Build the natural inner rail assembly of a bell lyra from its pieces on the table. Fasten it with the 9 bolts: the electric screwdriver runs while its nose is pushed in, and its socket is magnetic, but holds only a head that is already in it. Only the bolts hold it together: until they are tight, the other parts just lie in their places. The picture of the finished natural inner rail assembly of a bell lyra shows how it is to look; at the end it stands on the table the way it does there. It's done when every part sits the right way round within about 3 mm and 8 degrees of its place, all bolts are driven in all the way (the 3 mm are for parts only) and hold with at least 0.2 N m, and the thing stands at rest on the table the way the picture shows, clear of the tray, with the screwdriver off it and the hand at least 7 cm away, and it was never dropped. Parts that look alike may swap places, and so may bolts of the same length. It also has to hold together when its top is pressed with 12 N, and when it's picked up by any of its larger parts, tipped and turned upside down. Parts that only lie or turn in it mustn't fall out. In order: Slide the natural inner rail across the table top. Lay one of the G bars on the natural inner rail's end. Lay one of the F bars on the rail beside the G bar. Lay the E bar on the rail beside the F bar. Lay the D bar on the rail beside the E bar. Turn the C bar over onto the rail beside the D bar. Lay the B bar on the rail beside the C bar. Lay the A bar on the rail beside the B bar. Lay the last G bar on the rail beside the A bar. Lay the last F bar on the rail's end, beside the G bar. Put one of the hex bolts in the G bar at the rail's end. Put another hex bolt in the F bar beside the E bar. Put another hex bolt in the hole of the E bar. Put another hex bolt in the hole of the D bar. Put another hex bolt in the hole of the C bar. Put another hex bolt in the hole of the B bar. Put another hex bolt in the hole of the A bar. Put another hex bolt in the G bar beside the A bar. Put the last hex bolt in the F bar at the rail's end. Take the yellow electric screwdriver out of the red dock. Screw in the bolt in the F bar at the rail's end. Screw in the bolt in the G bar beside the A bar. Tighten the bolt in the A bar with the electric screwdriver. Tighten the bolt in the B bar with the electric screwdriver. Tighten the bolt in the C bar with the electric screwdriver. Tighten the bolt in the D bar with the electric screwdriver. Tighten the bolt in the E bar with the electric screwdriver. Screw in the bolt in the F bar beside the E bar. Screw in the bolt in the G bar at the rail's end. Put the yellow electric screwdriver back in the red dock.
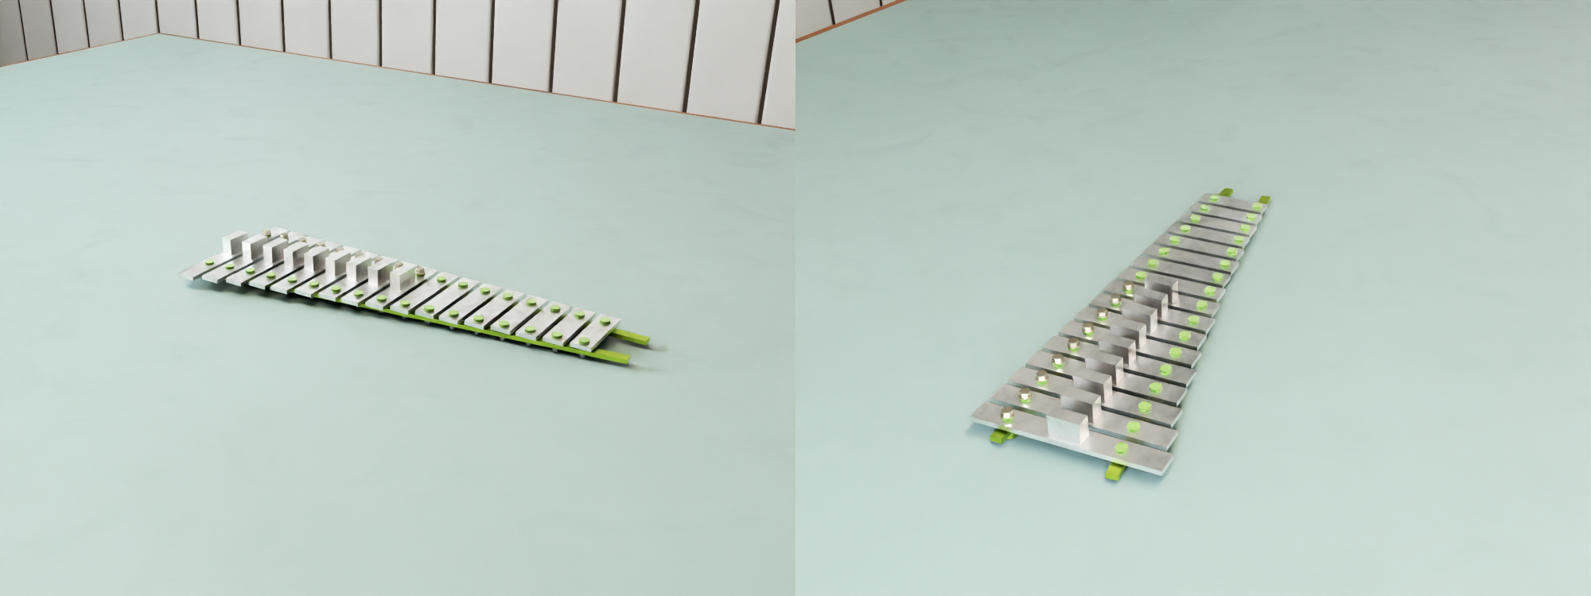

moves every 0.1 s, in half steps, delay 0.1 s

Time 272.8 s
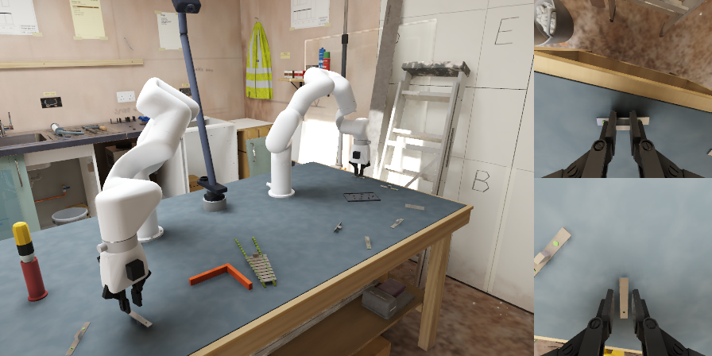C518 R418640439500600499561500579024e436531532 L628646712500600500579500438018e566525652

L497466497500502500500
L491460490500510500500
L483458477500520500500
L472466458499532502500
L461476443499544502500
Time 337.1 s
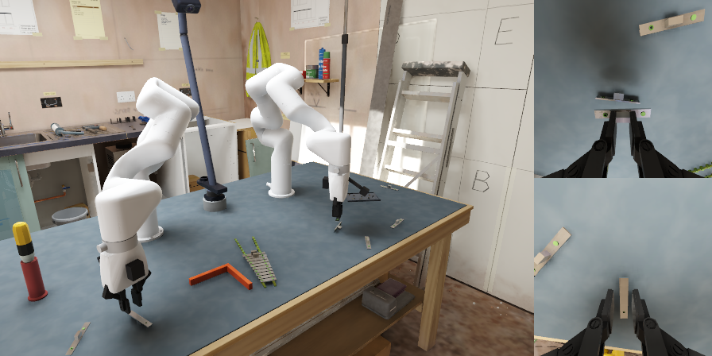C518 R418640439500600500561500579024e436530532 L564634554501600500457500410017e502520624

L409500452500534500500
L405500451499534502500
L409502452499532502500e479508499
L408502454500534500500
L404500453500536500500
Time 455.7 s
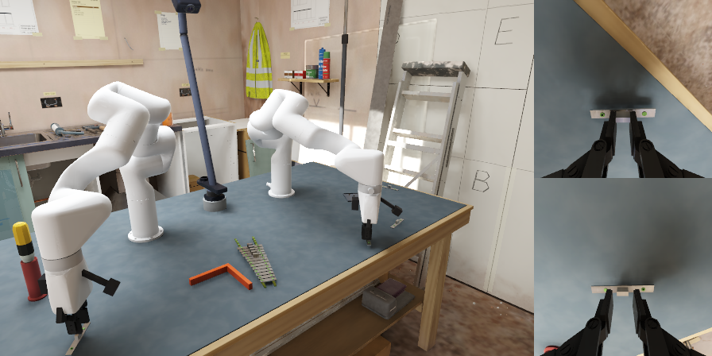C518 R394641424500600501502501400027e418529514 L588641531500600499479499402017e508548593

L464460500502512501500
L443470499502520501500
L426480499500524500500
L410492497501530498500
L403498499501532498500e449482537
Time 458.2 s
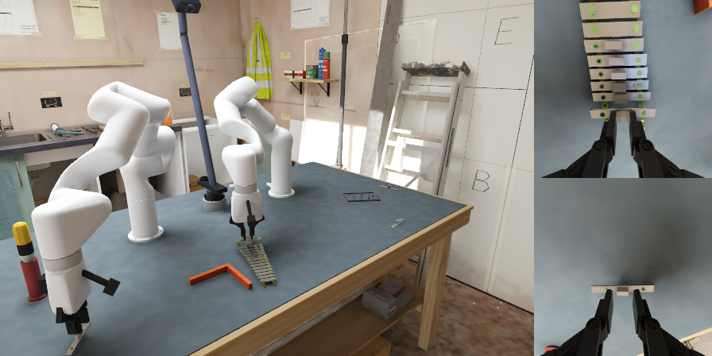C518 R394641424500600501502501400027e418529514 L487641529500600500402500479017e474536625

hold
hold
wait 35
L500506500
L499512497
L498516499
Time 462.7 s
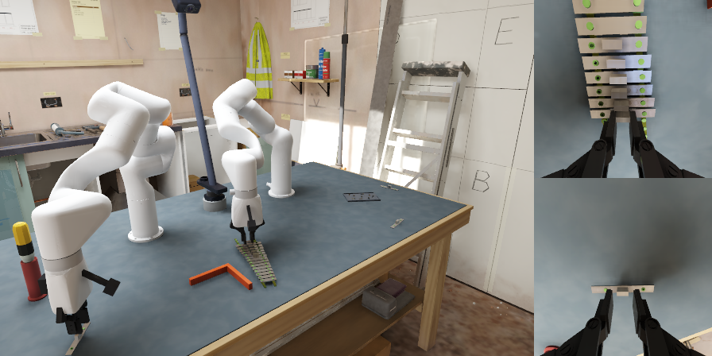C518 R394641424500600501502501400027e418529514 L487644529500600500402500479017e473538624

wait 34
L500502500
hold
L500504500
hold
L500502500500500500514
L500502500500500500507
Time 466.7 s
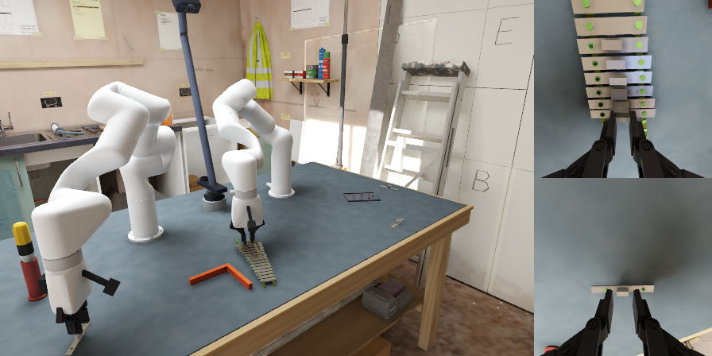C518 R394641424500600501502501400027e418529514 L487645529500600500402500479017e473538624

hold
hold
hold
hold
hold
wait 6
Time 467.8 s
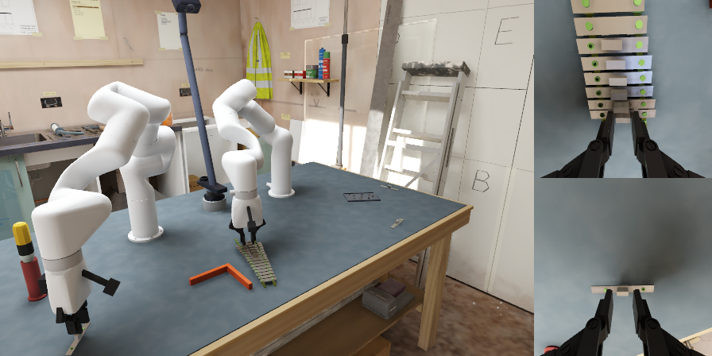C518 R394641424500600501502501400027e418529514 L487645529500600500402500479024e473539624

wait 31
L500496500
L500492500
L500484500
L501476503
L511468506500498500500
L524466511500492500503
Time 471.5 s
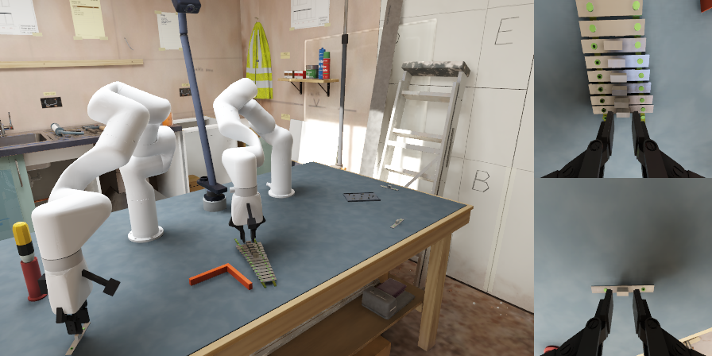C518 R394641424500600501502501400027e418529514 L487641529500600499402500479024e474536626

L542468519500486500500e510478519
L556474527500482500500
L576486536500478500500
L588492538500474500500e517480512
L593500544502472501500
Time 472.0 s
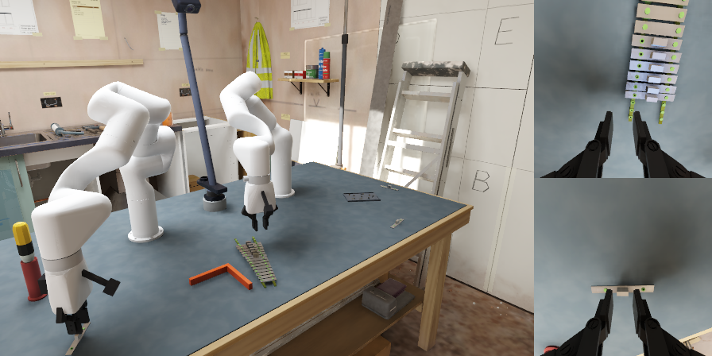C518 R394641424500600501502501400027e418529514 L503634537500600499407499463027e478529631

L593502544502472501500
L595500543500472500500e514490503
L594502546500472500500
L593502544501472498500
L598500546501472498500
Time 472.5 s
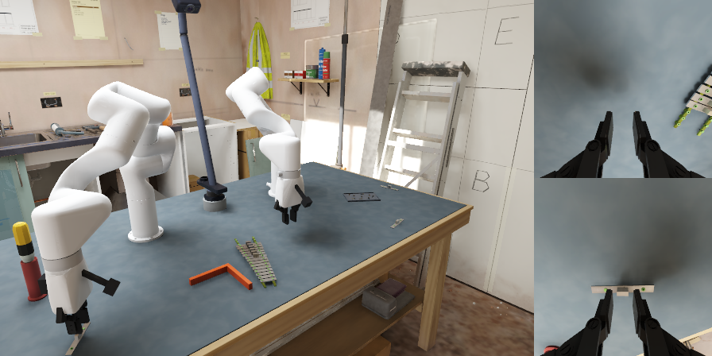C518 R394641424500600501502501400027e418529514 L529634549500600499420499440027e483526631

L595500544500472500500e515496486
L591502541500472500500
L595502544500472500500
L595498544500472500500
L595498544501472498500
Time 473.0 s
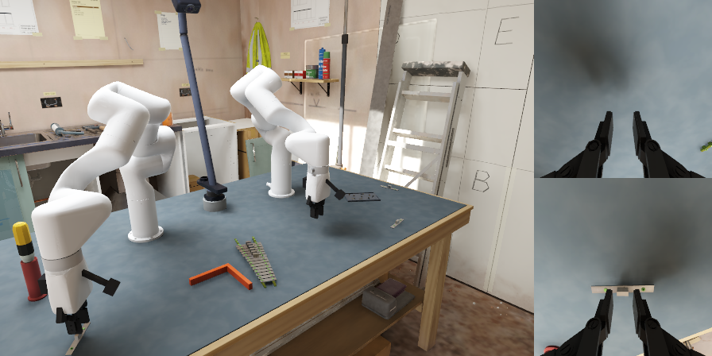C518 R394641424500600501502501400027e418529514 L555635561500600499439499421027e489524626

L593500544501472498500e527504467
L592500546500472500500
L593498548500470500500
L587500554500472500500
L583500559501472498500e535506472
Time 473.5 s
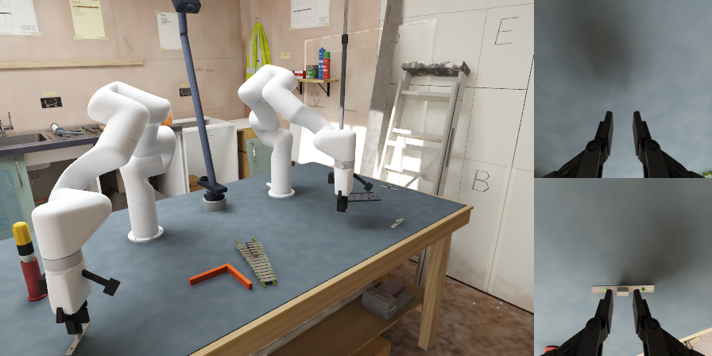C518 R394641424500600501502501400027e418529514 L581634574500600500463500407027e499525618

L577498570501470498500
L569498576500472500500
L564500582500472500500
L563500584500472500500e537502486
L560500583500472500500
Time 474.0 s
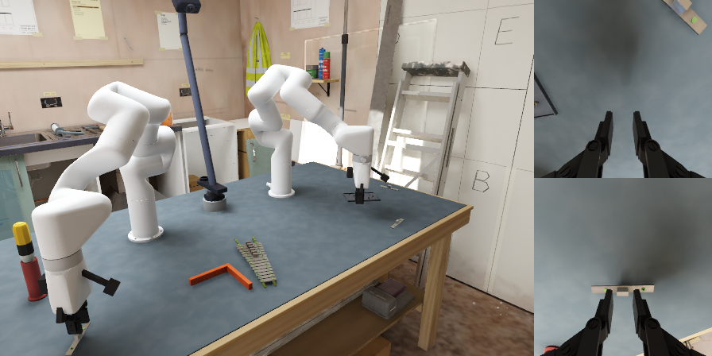C518 R394641424500600501502501400027e418529514 L601634594500600500490500401027e510525613

L561498584501470498500
L564500582501472498500
L565500585501472498500
L561500585500472500500e560510487
L560500583500472500500
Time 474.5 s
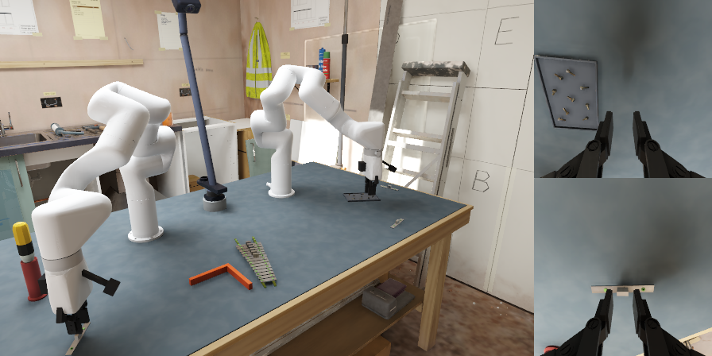C518 R394641424500600501502501400027e418529514 L618634618500600500517500402027e525526610

L563500586501470498500
L563498584501472498500
L564498582500472500500
L562500582500472500500e573524503
L561502584501472498500
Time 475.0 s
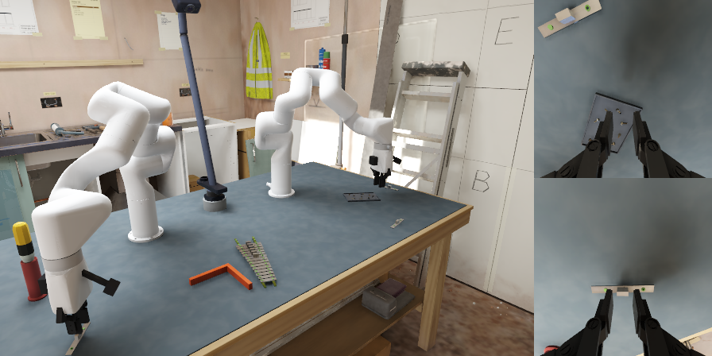C518 R394641424500600501502501400027e418529514 L635634641500600500544500410027e546531610

L560500581499472497500
L554504575499474497500
L545514563500478500500e559532515
L536520547500484500500
L525520532501490498500
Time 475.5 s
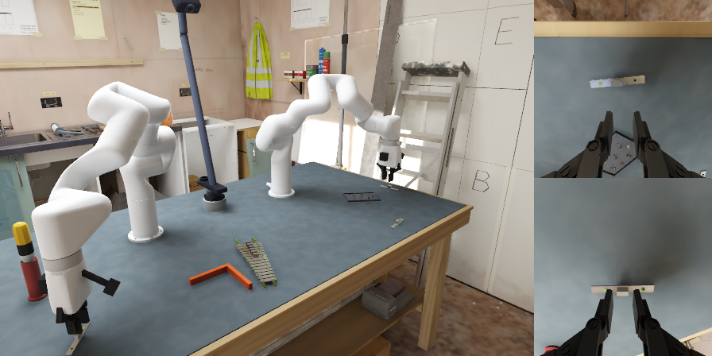C518 R394641424500600501502501400027e418529514 L650637661500600500564500423027e563539614

L516518521501494498500
L506518506
L504508501
hold
hold
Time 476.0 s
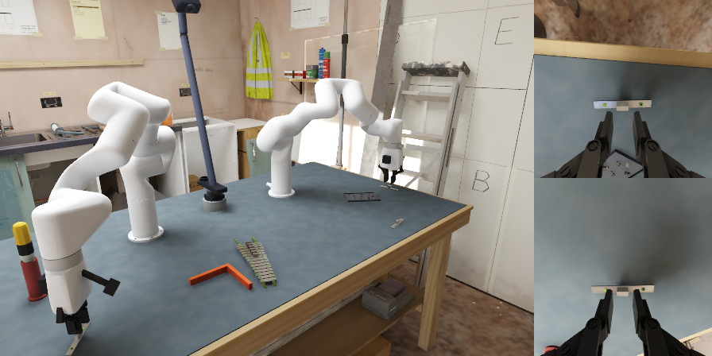C518 R394641424500600501502501400027e418529514 L653641664500600500566500425027e567541615

hold
hold
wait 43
L501502503
L504508506
L509516510
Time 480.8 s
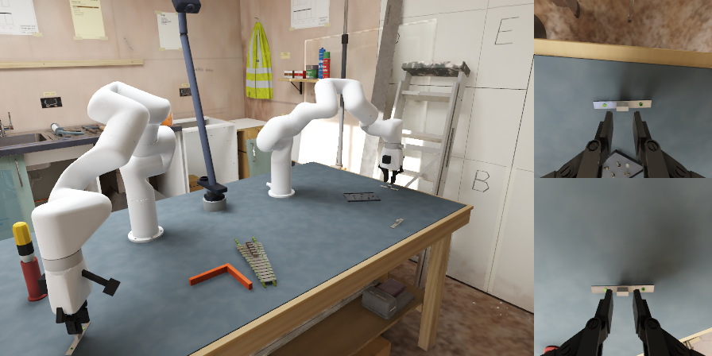C518 R394641424500600501502501400027e418529514 L653641665501600500566500425027e567542616

L510522508
L508524507
L505520504
L501514503
hold
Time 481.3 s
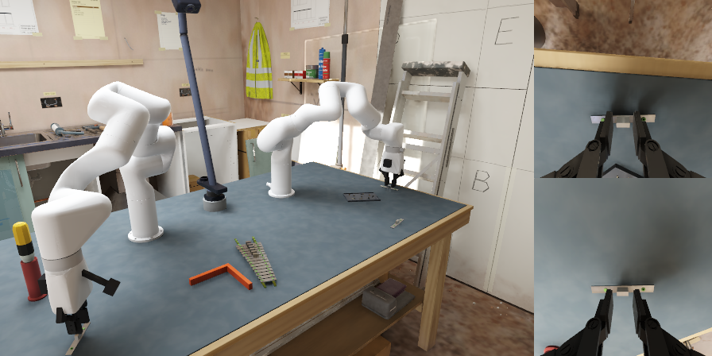C518 R394641424500600501502501400027e418529514 L655646666500600500566500425027e571545616

hold
L500500500500500500489
hold
hold
hold
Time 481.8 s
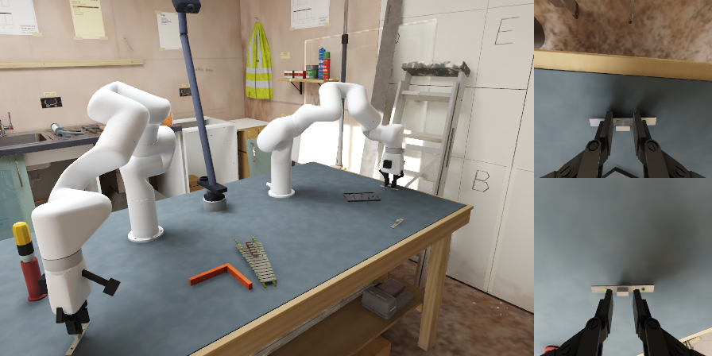C518 R394641424500600501502501400027e418529514 L655647667500600500566500425021e571545617

hold
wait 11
L500498500500500500491
L500494500500500500491
L500486500500500500491
L498474499500502500500
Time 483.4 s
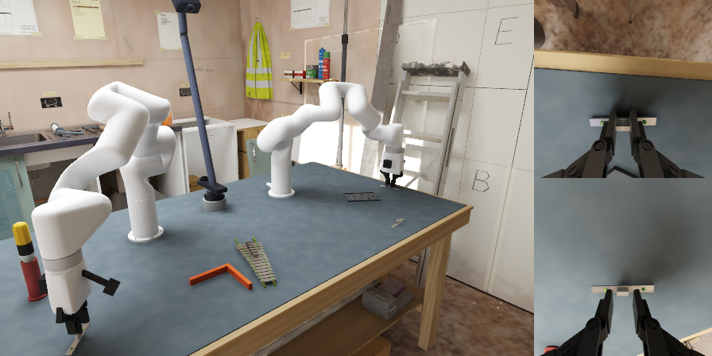C518 R394641424500600501502501400027e418529514 L655646667500600500566500425017e570544617

L497462497500504500500e485486495
L490458486500512500500
L479458469500522500500
L467464456500536500500
L453478441501550503500
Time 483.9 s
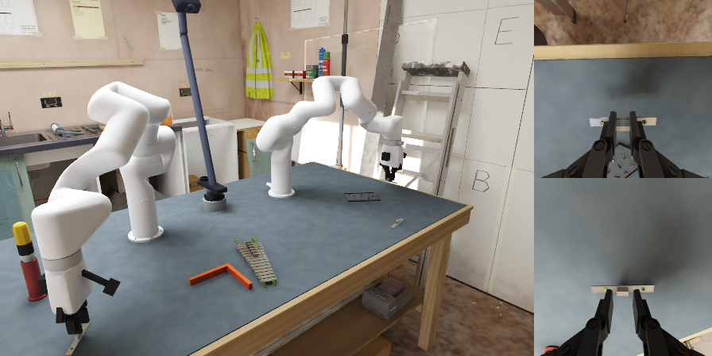C518 R394641424500600501502501400027e418529514 L650635661501600500552499415017e562537615

L443490427502562501500
L438496418500568500500e425460495
L436500418499570502500
L439500416499570502500
L439500416502570501500
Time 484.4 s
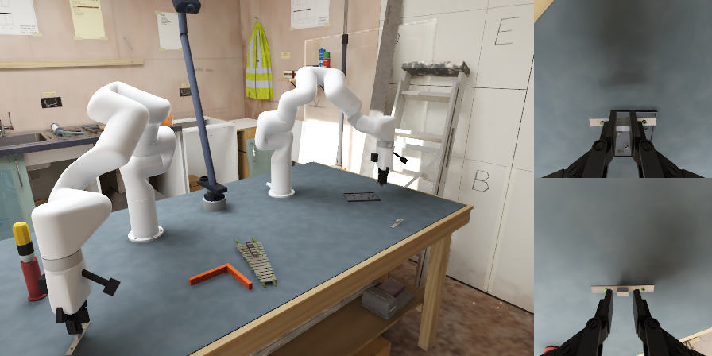C518 R394641424500600501502501400027e418529514 L634633639501600499491499400017e542525616

L434502417502572501500e437470522
L436502418500570500500
L435502420499570502500
L433500414499572502500e454478533
L435500415500570500500
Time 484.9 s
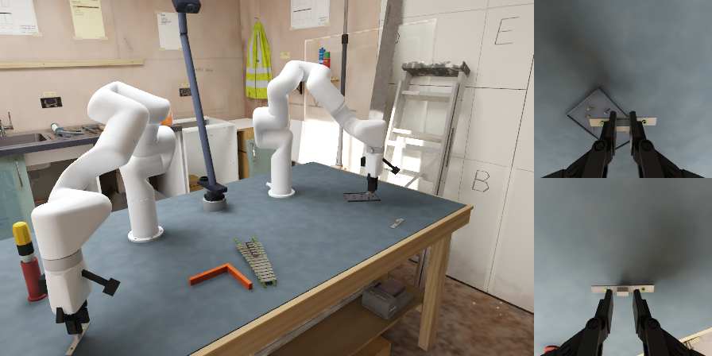C518 R394641424500600501502501400027e417529514 L616634616500600499429500430017e526517624

L436500418500570500500
L435502415500572500500
L436502418502570501500
L436500418499568502500
L433498419499570502500e491494518
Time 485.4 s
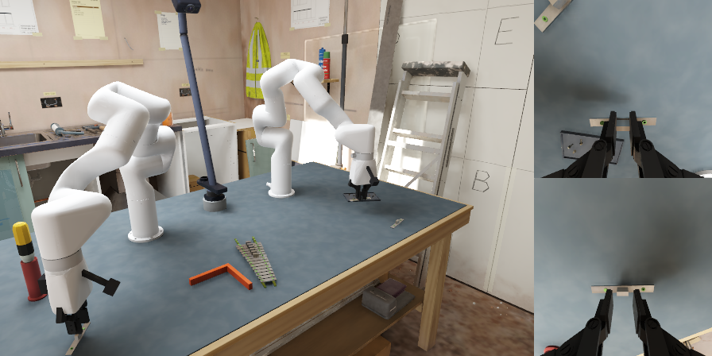C518 R394641424500600501502501400027e418529514 L598634593500600499400500490017e520514633

L432498423500570500500
L426498427500570500500
L422500440500570500500
L411500445499572502500
L405500451499570502500e496494524
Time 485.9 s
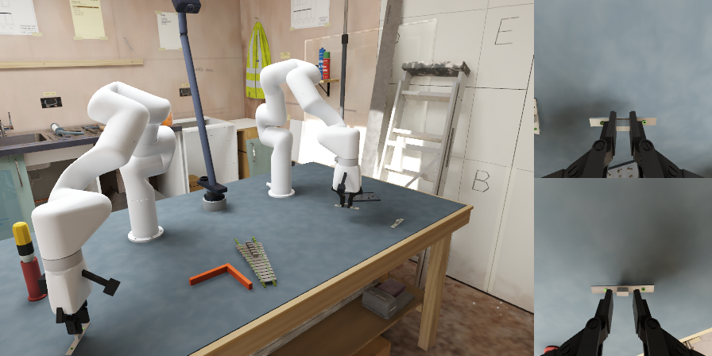C518 R394641424500600501502501400027e418529514 L576634574499600500417500556017e520512639

L404500455500570500500
L402500454500572500500
L405500457499570502500
L405500457499570502500e501500503
L405500457500570500500
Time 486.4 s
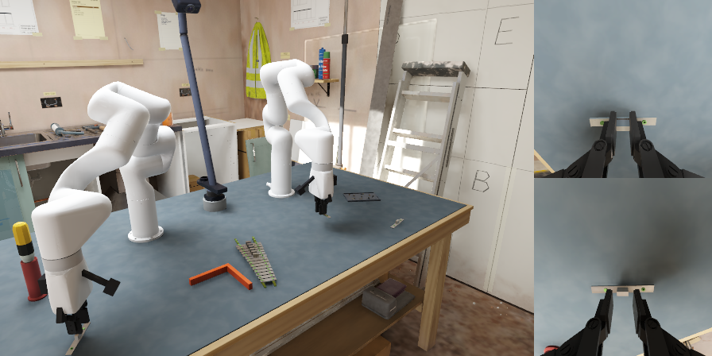C518 R394641424500600501502501400027e418529514 L550634562499600500471500596017e518512641

L401500456500572500500
L403500457500572500500
L403500457499572502500
L405498456499570502500e455512478
L405498456500570500500
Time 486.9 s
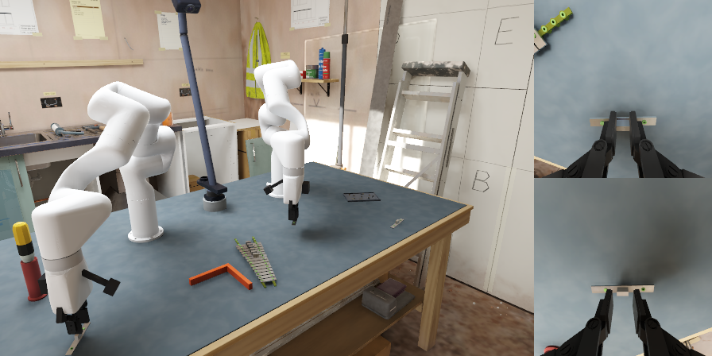C518 R394641424500600501502501400027e418529514 L523634550499600501538499593017e509514636

L399498455500572500500
L407500458500570500500
L407500458499570502500e464520476
L409502459499568502500
L419510465499560502500
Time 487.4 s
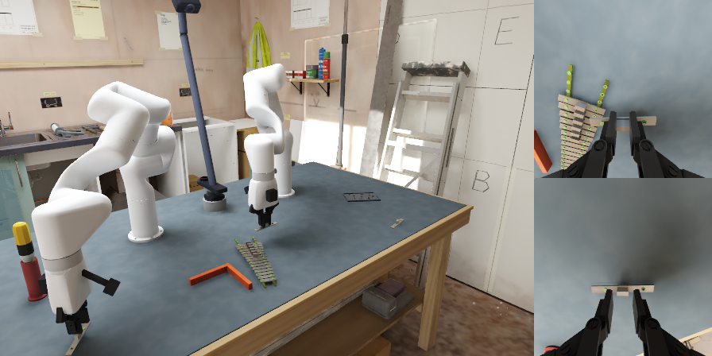C518 R394641424500600501502501400027e418529514 L496634538500600501588500547017e498519629

L440518472500546500500
L456522480497532501500
L473522486497520501500
L491520495e484512490
L496514499500502500500
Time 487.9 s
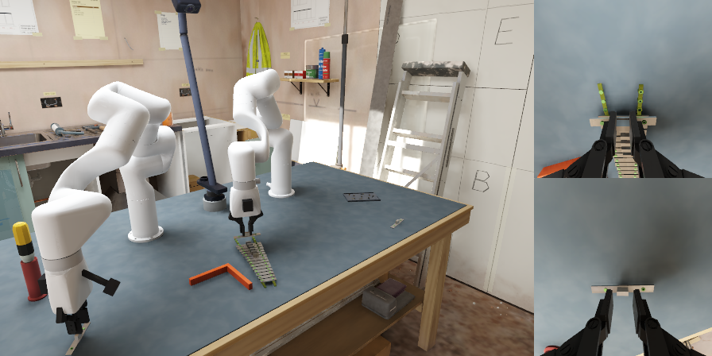C518 R394641424500600501502501400027e418529514 L485639533500600501598500522017e493524624

L498510499
L503504499
hold
hold
hold
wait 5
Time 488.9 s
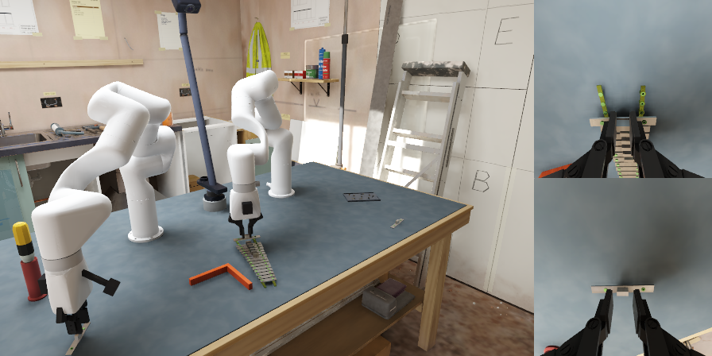C518 R394641424500600501502501400027e418529514 L485641533500600501598500521017e492525623

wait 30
L500506500
L500512500
L500516500
L500516500
L500514500
L500508500
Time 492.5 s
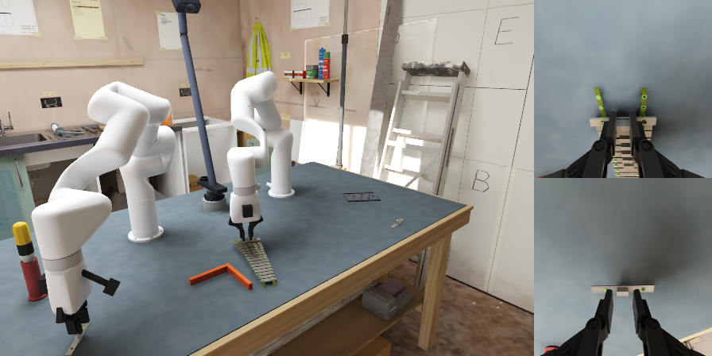C518 R394641424500600501502501400027e418529514 L485644533500600501598500521017e491526621

hold
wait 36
L500502500
L500504500
L500504500
L500502500500500500514
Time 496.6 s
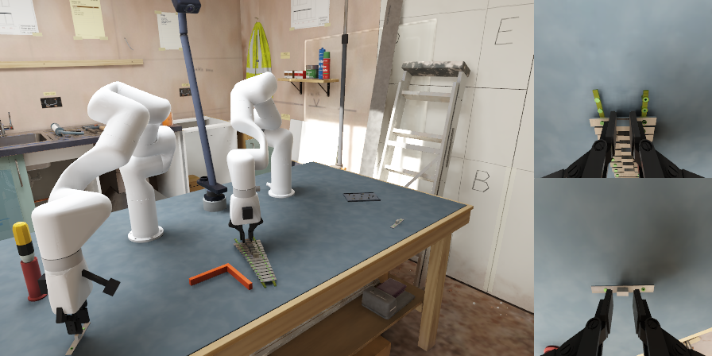C518 R394641424500600501502501400027e418529514 L485645533500600501598500522017e491526621

L500502500500502500507
hold
hold
L500500500
hold
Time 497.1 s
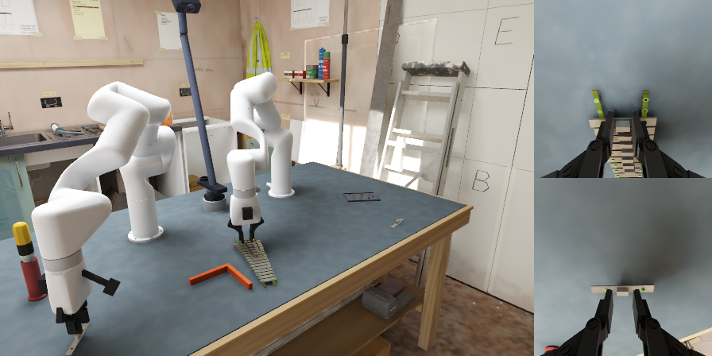C518 R394641424500600501502501400027e418529514 L485645533500600501598500521024e491526621

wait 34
L500498500
L500494500
L500486500
L500478500500498500500
L508470501500494500500
L520466505500486500500
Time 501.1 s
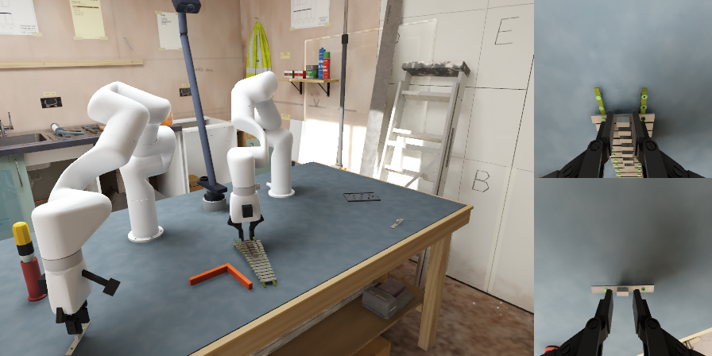C518 R394641424500600501502501400027e418529514 L485642533500600501598500522024e493524623

L535468508500474500503
L551472512500462500500
L573480516502446501500
L588490521502434501500
L595498525500430500500
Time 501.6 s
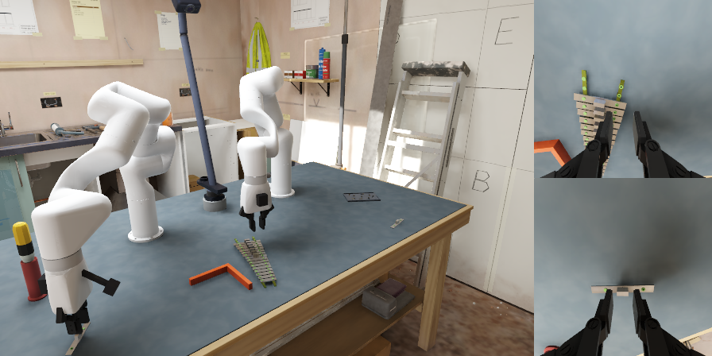C518 R394641424500600501502501400027e418529514 L500634536500600501583500555027e499519628

L601498526500426500500e517490512
L599498525500424500500
L593500525500428500500
L599502525501428498500
L602500524500426500500e503502492
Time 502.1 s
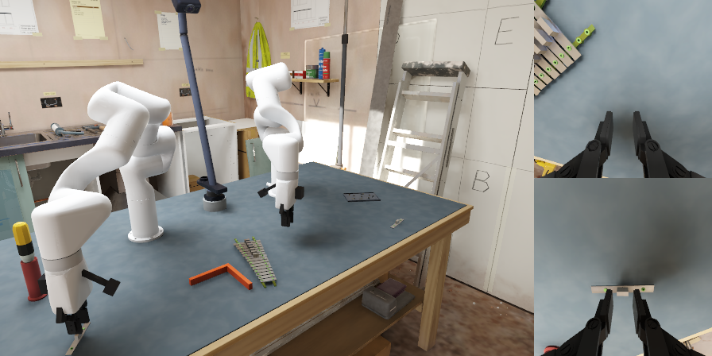C518 R394641424500600501502501400027e418529514 L527634543499600500527500596027e505517630

L600502523500426500500
L596500522500428500500
L598500522500426500500
L600500523501426498500e496516469
L599502525501426498500
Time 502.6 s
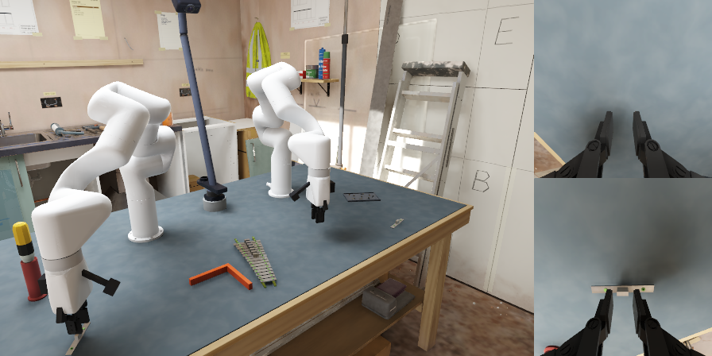C518 R394641424500600501502501400027e418529514 L555634550499600500456500590027e505519624

L602500524500426500500
L602498524500426500500e508524454
L594500523500428500500
L598500524500426500500
L599498525500426500500e524532451
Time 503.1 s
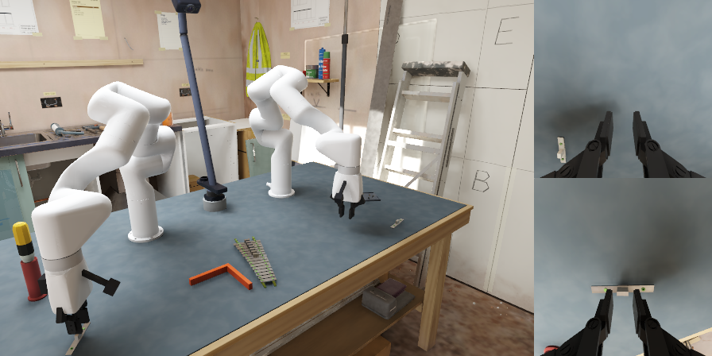C518 R394641424500600501502501400027e418529514 L583635556499600500408499538027e508526612

L594498521500428500500
L598500524498428499500
L599500525498426499500e545538457
L598502524500426500500
L588504521500434500500
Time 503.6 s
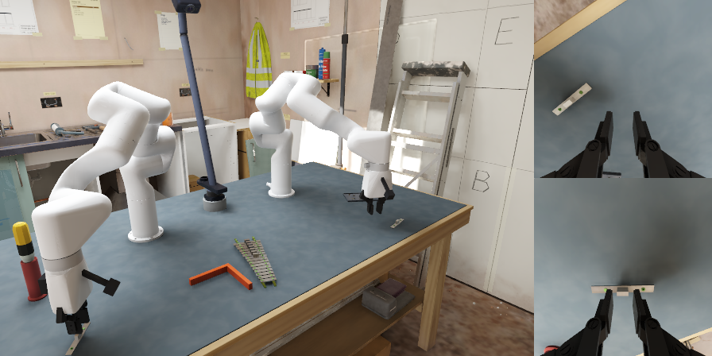C518 R394641424500600501502501400027e418529514 L610634563499600499405499468027e519536599

L581510523500440500500
L563518514500452500500
L545522510499466497500e530530481
L523520506499482497500
L511516504500492500500
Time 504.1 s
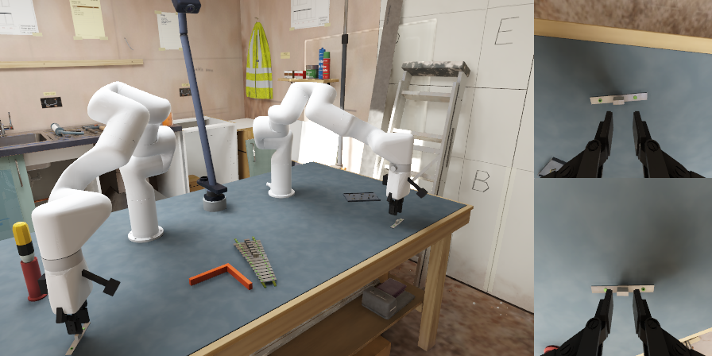C518 R394641424500600501502501400027e418529514 L627639567500600499429500429027e530545593

L504510501500498500500
hold
hold
L500500500
hold
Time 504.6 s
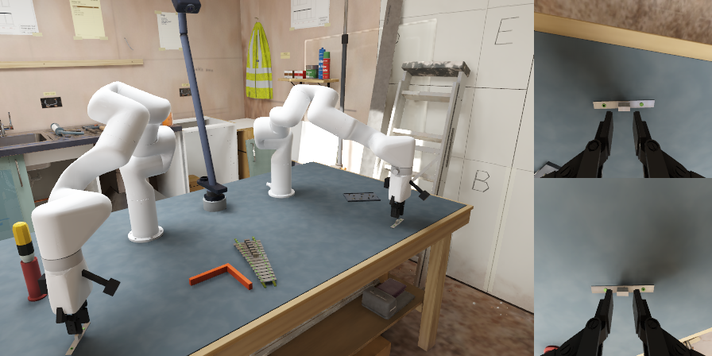C518 R394641424500600501502501400027e418529514 L628640568500600499431500428027e531545593

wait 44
L500506500
L497516501
L495522502
L497522501
L499520502
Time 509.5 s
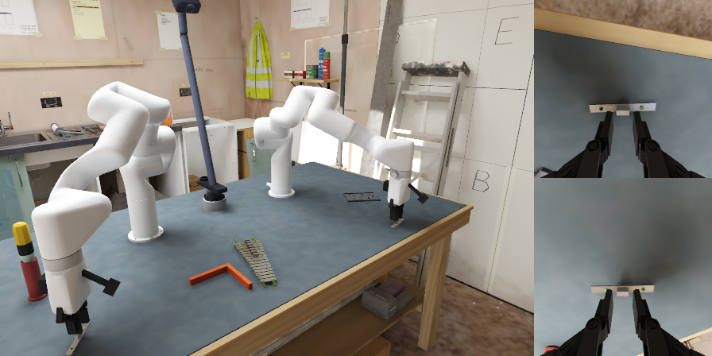C518 R394641424500600501502501400027e418529514 L628644568500600499431500428027e531547592

L497516501
L500510500
hold
hold
L499498497500500500489
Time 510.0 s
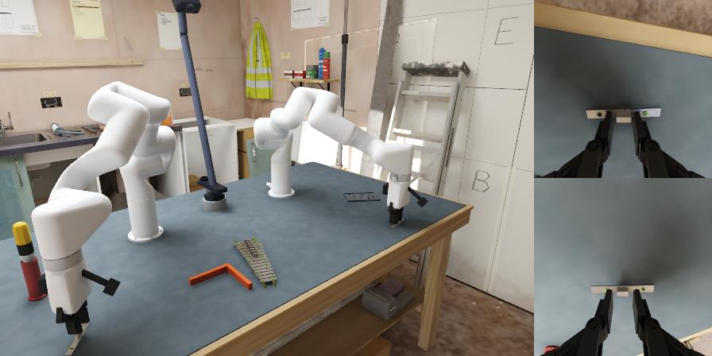C518 R394641424500600501502501400027e418529514 L628647568500600500431500428027e531548592

hold
hold
hold
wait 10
L500496500500500500491
L500488500500500500491
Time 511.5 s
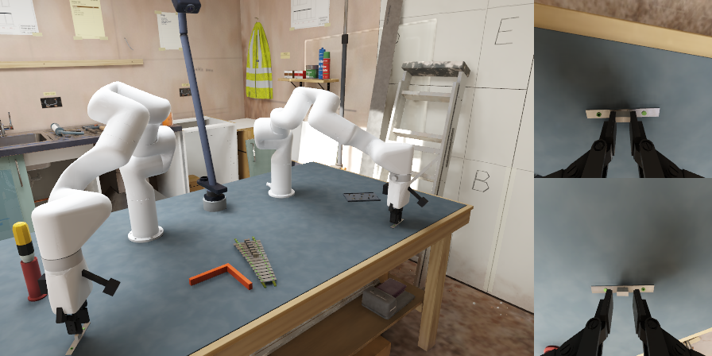C518 R394641424500600501502501400027e418529514 L627647568500600500431500428018e531547592

L500476500498500499491e490492503
L496464501
L486458497
L472456494502504501500
L451466489502506501500
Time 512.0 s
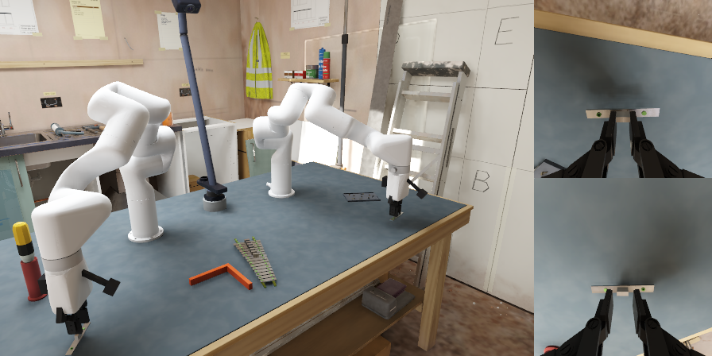C518 R394641424500600501502501400027e418529514 L624637567500600499430499429017e527542595

L433476485500508500500e443476516
L417490483502510501500
L405496481502512501500
L405498481500512500500
L403502480500512500500e434482531
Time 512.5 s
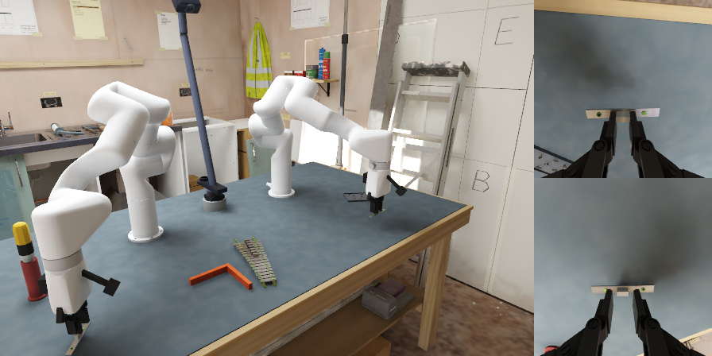C518 R394641424500600501502501400027e418529514 L601634563500600499423499436017e509535602

L400502477502512501500
L396502476502512501500
L402500478500512500500e443490539
L400502477500512500500
L396502476502512501500
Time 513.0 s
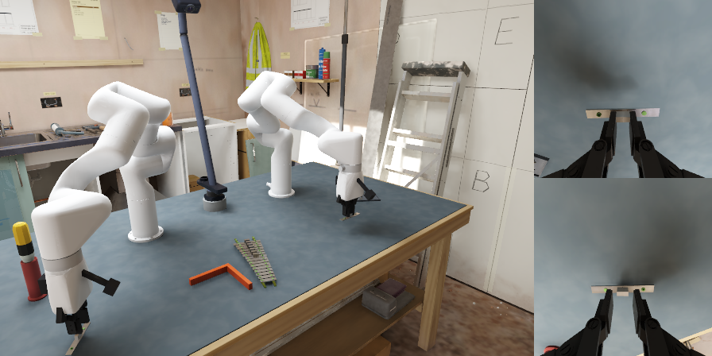C518 R394641424500600501502501400027e418529514 L573634556500600499416500445017e492531613

L403500480502512501500e456496540
L401500479499512502500
L401500479500512500500
L400500477500512500500e463504538
L398502476502514501500
